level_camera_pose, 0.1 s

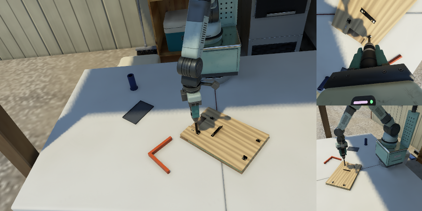R 31 737 753, 1 100 1, 7 1 -100, 36. Camera 1654, -11 67 74, 99 16 0
R508684438501600501507501400036

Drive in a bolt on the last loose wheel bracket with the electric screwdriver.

R507685438500600500507500400000
